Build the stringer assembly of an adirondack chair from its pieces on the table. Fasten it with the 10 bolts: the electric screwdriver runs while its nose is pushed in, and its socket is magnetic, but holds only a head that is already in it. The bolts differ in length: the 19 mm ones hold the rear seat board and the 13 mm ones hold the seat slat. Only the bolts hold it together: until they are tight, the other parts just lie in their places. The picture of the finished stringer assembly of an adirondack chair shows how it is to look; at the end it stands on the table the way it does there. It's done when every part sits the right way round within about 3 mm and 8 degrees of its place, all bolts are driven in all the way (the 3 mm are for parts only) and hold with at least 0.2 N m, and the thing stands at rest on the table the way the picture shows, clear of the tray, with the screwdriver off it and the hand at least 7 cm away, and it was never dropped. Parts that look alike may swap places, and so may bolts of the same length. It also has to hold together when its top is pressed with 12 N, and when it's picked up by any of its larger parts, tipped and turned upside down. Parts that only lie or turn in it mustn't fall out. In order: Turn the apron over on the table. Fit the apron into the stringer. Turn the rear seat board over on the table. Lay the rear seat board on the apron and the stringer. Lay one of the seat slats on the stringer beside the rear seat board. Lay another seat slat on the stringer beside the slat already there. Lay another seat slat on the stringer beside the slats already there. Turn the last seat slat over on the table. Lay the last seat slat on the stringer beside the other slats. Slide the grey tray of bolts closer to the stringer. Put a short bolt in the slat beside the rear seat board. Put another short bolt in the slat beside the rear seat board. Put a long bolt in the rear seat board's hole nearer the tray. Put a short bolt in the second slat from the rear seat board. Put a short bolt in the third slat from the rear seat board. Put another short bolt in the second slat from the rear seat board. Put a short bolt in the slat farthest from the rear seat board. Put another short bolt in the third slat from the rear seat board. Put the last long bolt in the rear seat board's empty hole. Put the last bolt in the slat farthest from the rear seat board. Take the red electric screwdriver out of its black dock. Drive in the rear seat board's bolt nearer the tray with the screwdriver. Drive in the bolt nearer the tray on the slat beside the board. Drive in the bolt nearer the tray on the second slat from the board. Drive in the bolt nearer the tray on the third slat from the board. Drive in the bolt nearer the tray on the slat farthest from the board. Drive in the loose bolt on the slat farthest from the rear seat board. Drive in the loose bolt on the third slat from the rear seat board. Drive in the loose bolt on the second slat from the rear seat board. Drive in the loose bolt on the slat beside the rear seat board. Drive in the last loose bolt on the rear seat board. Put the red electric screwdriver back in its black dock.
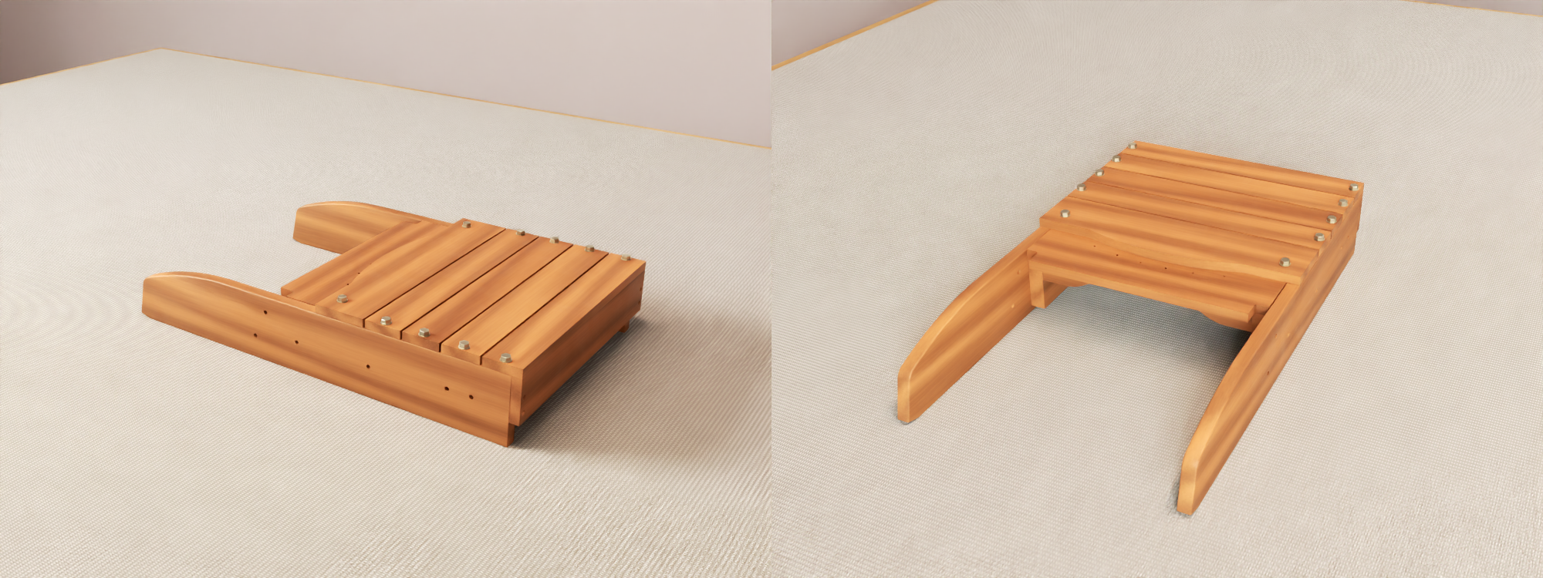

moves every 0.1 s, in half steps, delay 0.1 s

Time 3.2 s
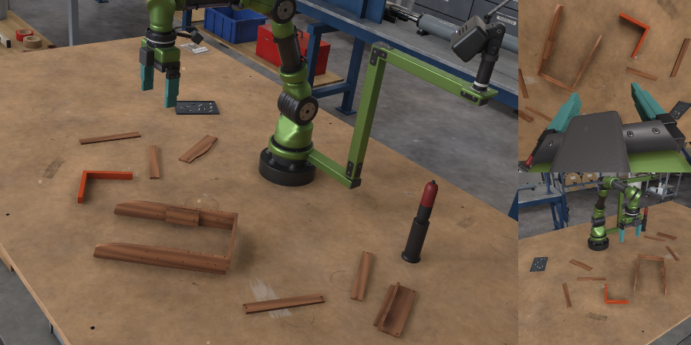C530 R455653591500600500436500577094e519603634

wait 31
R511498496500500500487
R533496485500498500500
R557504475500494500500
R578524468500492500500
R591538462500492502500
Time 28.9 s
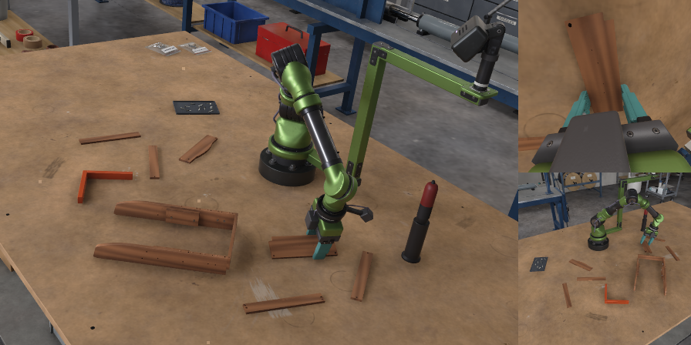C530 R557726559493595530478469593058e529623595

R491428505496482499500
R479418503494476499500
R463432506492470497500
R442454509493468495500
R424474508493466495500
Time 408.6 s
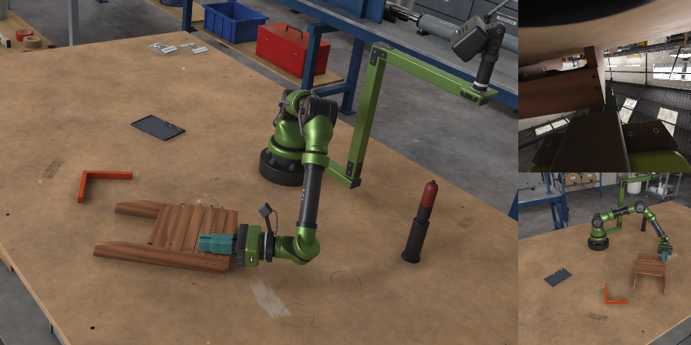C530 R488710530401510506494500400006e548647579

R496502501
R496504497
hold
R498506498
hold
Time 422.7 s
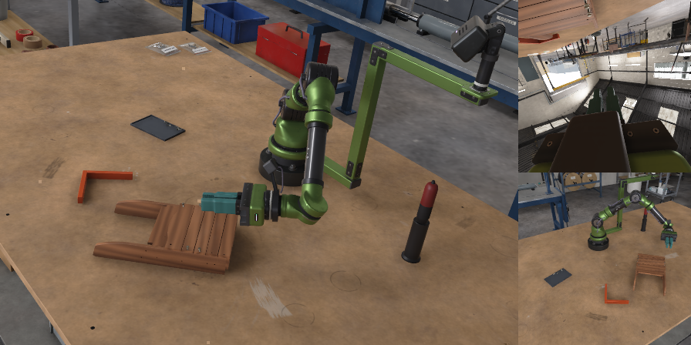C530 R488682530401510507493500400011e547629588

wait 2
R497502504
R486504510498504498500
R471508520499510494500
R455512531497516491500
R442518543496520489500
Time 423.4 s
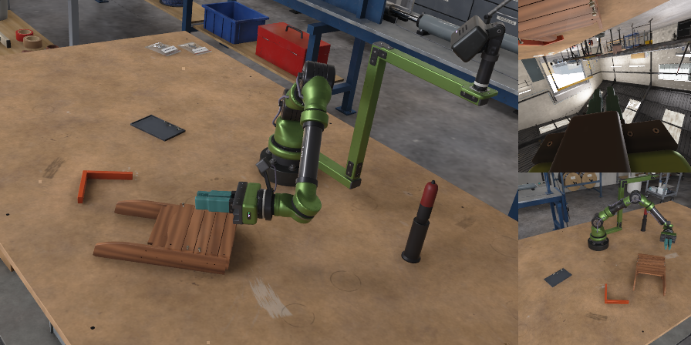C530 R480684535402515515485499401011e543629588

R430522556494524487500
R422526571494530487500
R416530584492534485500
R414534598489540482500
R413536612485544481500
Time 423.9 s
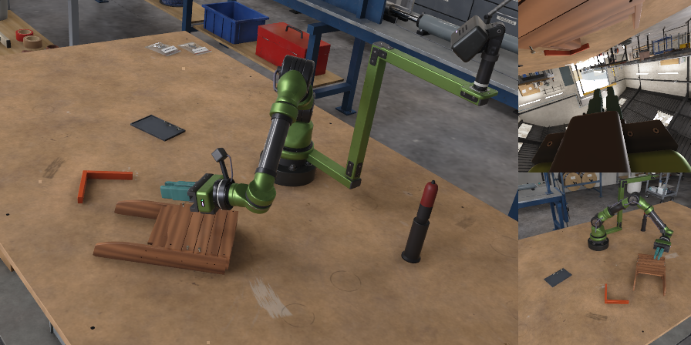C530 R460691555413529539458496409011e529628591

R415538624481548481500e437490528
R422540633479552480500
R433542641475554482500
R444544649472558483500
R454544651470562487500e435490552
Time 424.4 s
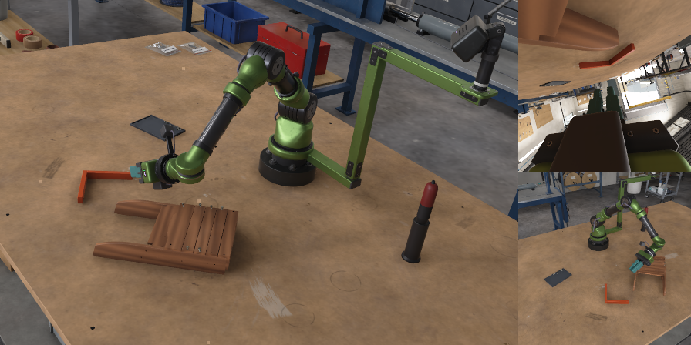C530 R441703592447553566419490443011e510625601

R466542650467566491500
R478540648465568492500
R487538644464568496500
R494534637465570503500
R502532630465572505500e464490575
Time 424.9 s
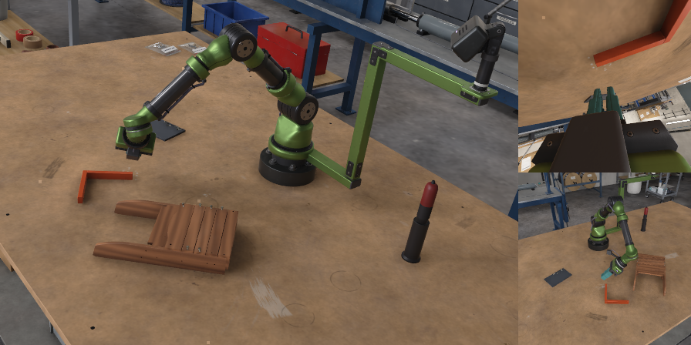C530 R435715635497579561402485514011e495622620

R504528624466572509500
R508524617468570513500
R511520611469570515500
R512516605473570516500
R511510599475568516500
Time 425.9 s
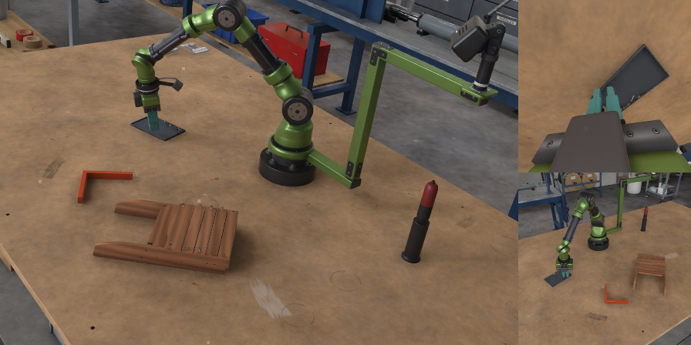C530 R441721689510599507486494599011e492617659

R512498565492542515500
R513496557494536511500
R511498546496528510500
R509498534497522508500
R506498523497516506500
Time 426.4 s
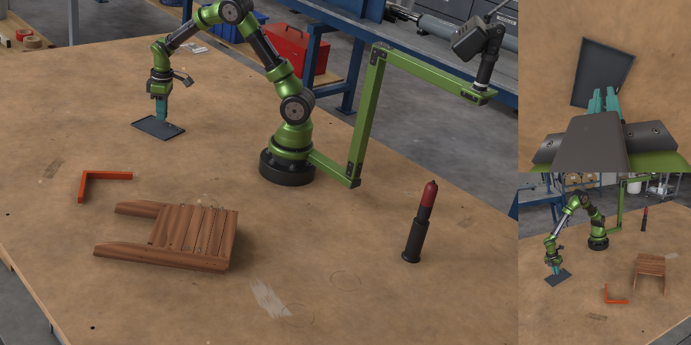C530 R444721702501600500515499599011e494616667

R504498515499508504500
hold
hold
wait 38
R506502499500500500489
R523510496
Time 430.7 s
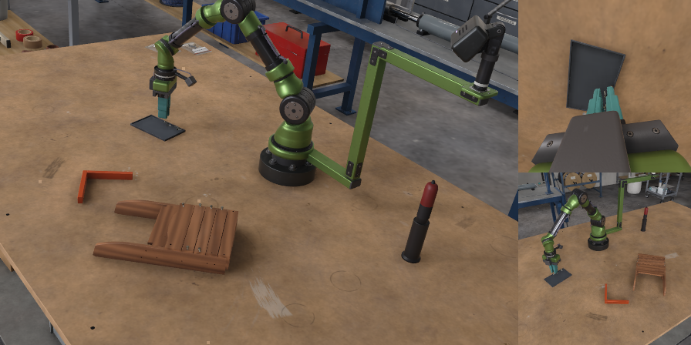C530 R445721703500600500517500599011e495616667

R533516493e506492489
R532522493e497498483
R521522495
R510516500
R504508501
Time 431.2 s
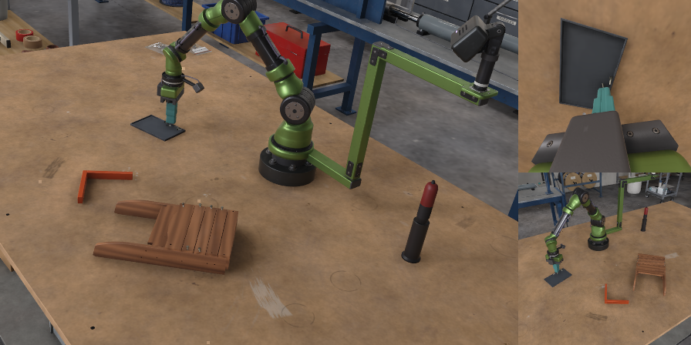C530 R451725702500600500517500599000e495615666

R500506500
hold
R500504500
hold
hold
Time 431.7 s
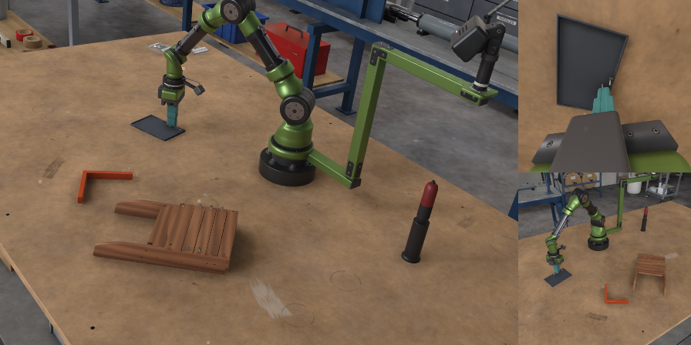C530 R452726702500600501517500599000e495616666

hold
hold
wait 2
R498504498
R491504492
R483504491
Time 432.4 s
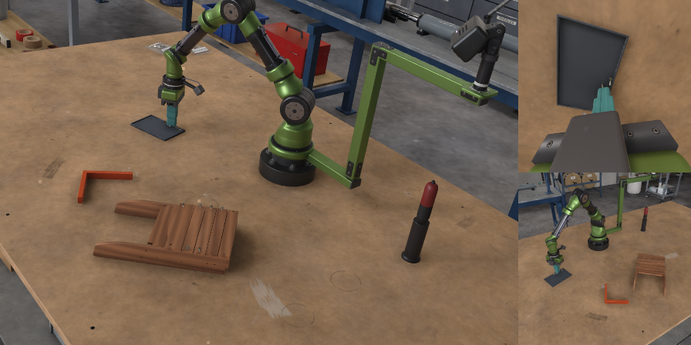C530 R450726701500600501517500599000e495616665

R481504491
R481504493
R481504493
R485504495
R490504496
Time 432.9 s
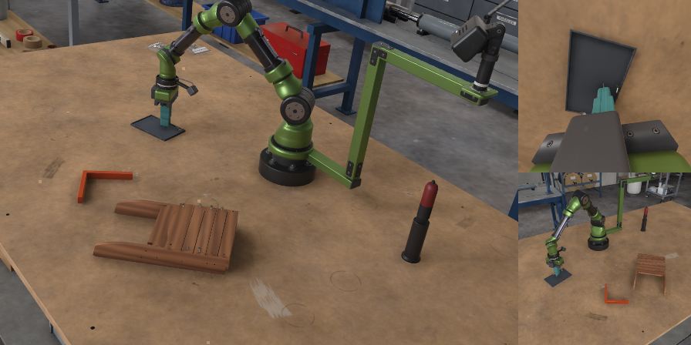C530 R446726700500600501517499599000e492618665

hold
hold
hold
hold
hold
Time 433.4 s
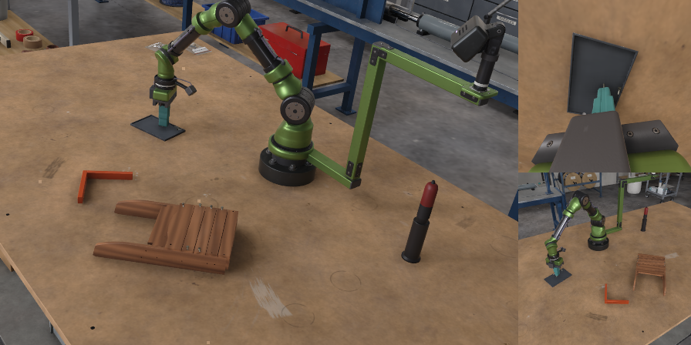C530 R445726700500600501517499599000e492618665

hold
hold
hold
hold
hold
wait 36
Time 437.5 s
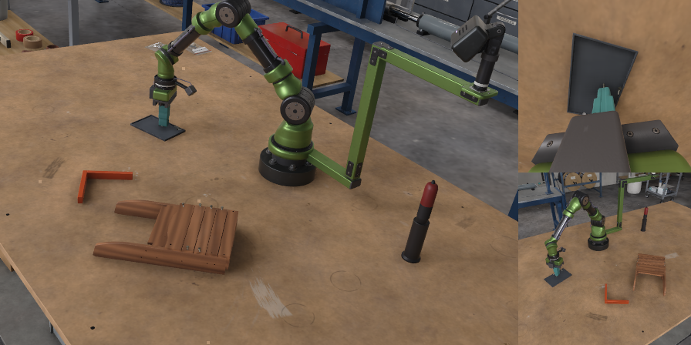C530 R445726700500600501517499599000e492618665

hold
R502496500
R502472500498500498500
R489452502499500496514
R457458505499500494511
R436480508499500494500
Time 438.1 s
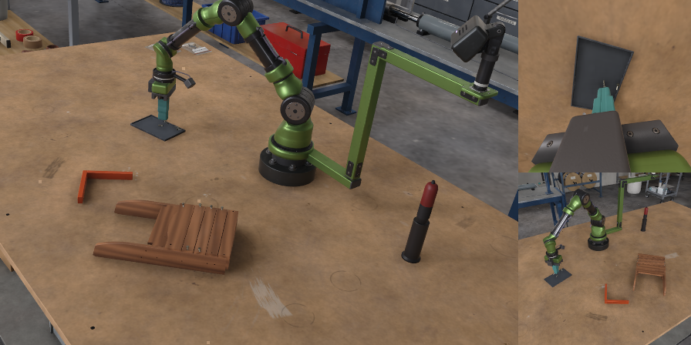C530 R441719700502600500517500599001e492617664

R448510508499500496500
R470526507500500498500
R489520504
R498506502
hold
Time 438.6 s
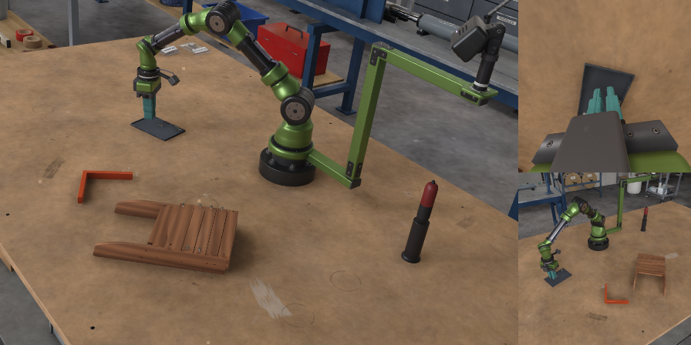C530 R434722702505600500517500599011e486624665

hold
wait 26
R511502498500502500500
R531506495500506500500
R546508493500510500500
R550508492500510500500
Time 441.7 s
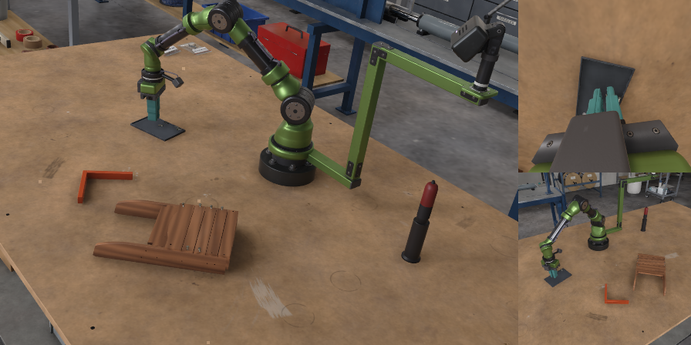C530 R440723701505600500521499598011e489621665

R542512491498508500500
R532520493
R519520497500502498500e495502493
R506512499
R500506498
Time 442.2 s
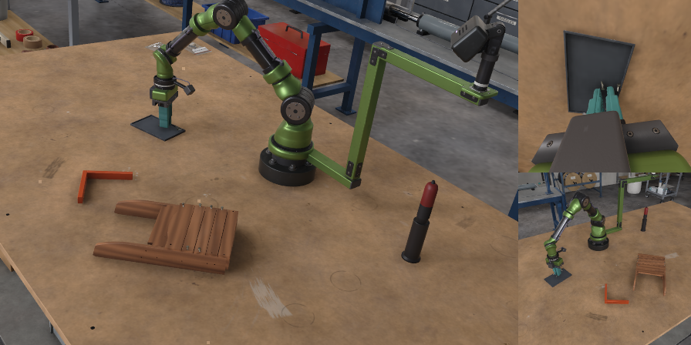C530 R447727700505600499525500597011e490619663

R498504500
R498504500
R500504500
R500504500
hold
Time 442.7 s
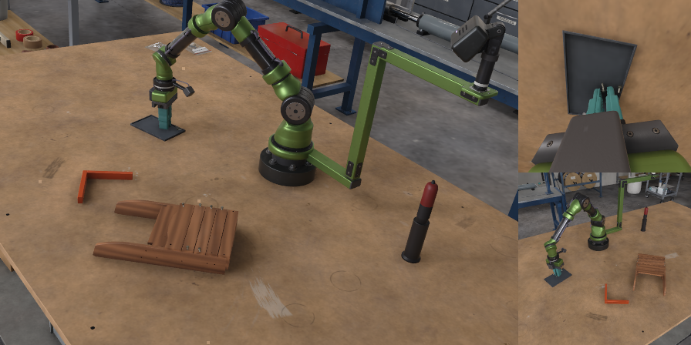C530 R447728699505600499525500597011e490620663

R500502500500500500489
hold
hold
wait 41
R502482502500496498500
R501448504499488494500
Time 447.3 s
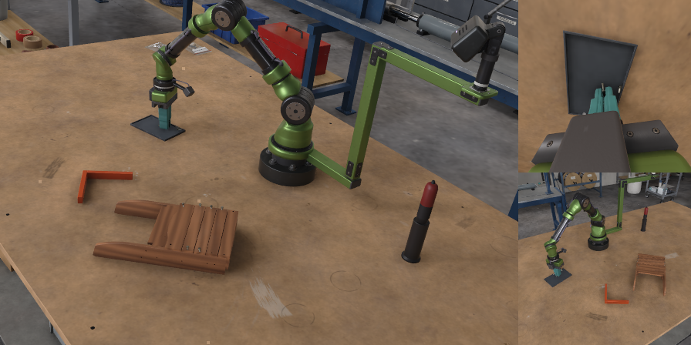C530 R447727700506600499524500597006e490619663

R500422498498480489500
R504418486497474483500
R507434469499470482500
R510458449499468480500
R512480437500468478500
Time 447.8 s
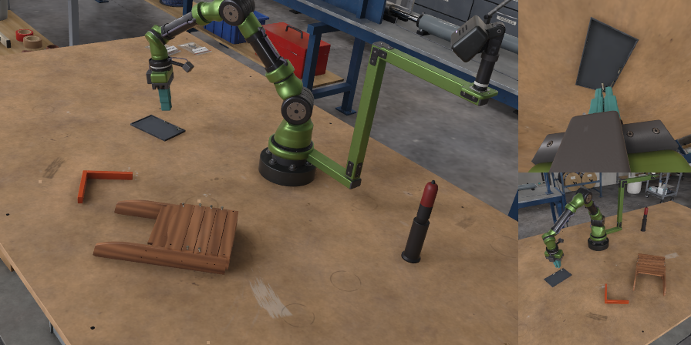C530 R449708692522598501496500600006e495614659

R510490435501468480500
R511496431503466480500
R512498425503466480500
R512498423505468481500
R512498423507468481500
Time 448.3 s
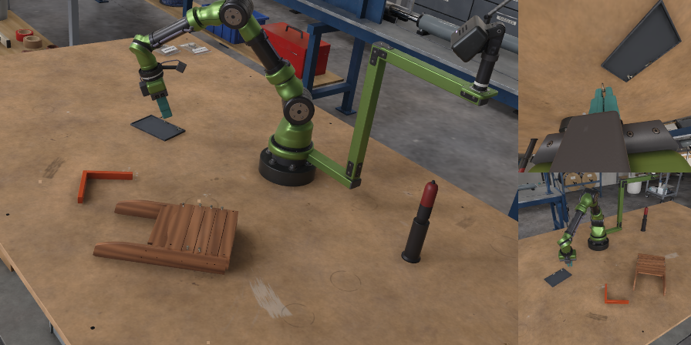C530 R452707672537592514466499594006e495614649

R514498423507468481500
R516496424507468483500
R518496426509468483500
R519496430511468483500
R523498431513468484500
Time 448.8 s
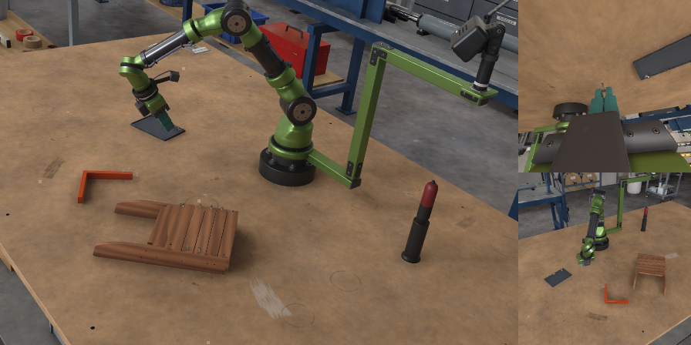C530 R456706654544584532441500581006e495615637

R526498429513468484500
R526498427512468486500
R528496427514468488500
R528496426514466488500
R528498426516466486500
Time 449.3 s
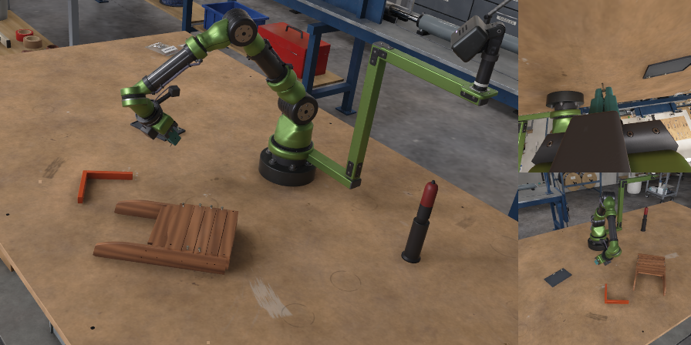C530 R463705634540573556419499559006e498617624

R528500427516468488500
R531500430518468491500
R533498432517468493500
R533498434517468493500
R535496435519468493500
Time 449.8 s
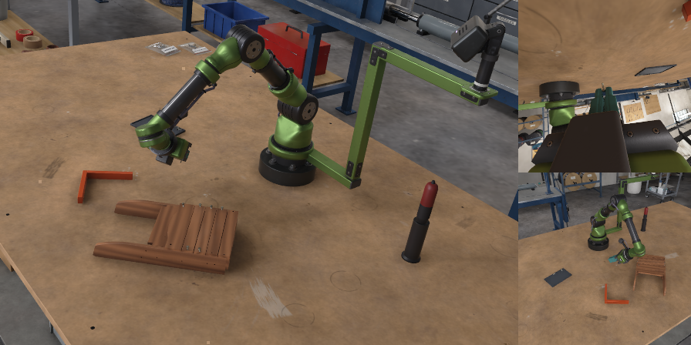C530 R472705613523557579404500528006e503623609

R539494431519468495500
R544494430519468497500
R547496433519468497500
R549498435520468499500
R551498437520468501500
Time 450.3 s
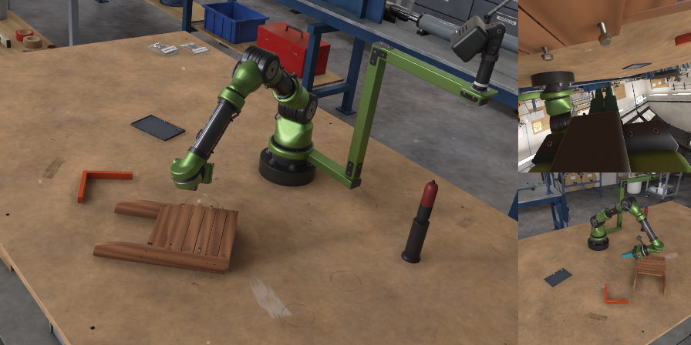C530 R485703594498541591400499498006e514630595

R552498439518468501500
R554500442518468501500
R556500444520466503500
R557498448519466505500
R552504454517470505500
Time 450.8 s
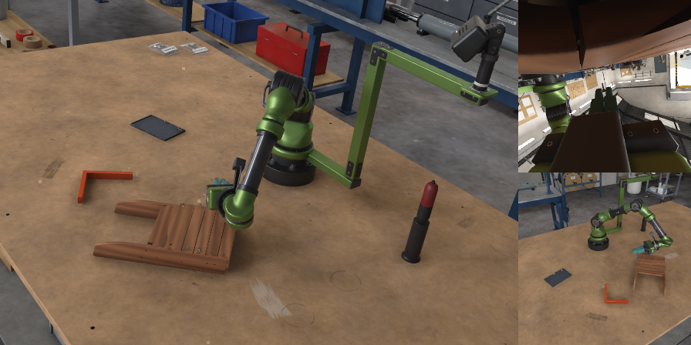C530 R498703580471525592405500470006e533638583

R547516457515474506500
R535524469511480506500
R516524488506490503500
R504518501
hold
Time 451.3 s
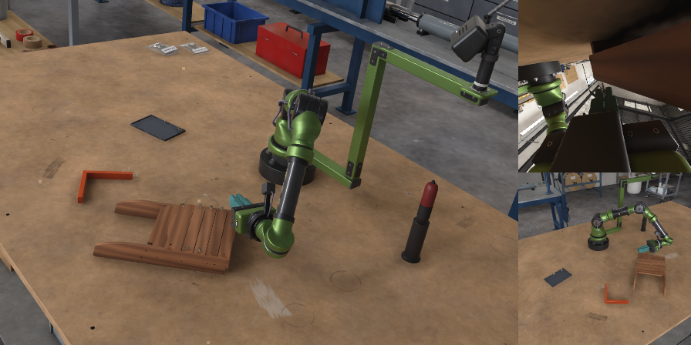C530 R506708574457516589410500456006e542646579

R500502500
hold
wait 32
R498502500
R496502497
R496504497
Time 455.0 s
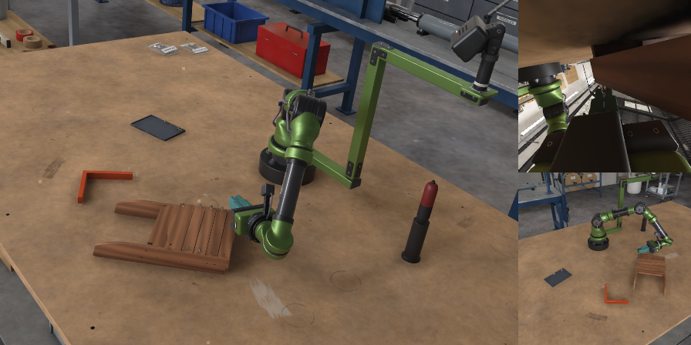C530 R505709573457516589410500456006e542647579

R498504500
R500506502
hold
R500504500
R502504500
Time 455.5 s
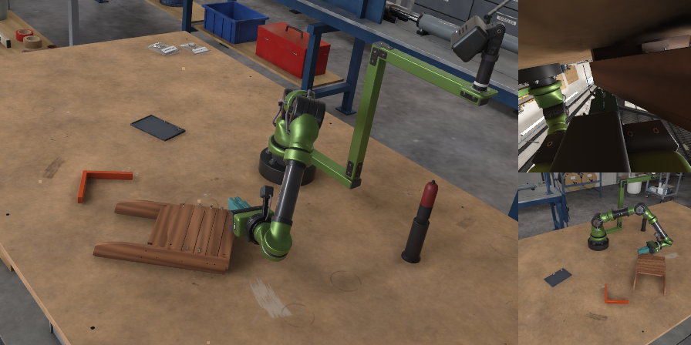C530 R505710574457516589410500456006e541647578

hold
hold
hold
R500500500
hold
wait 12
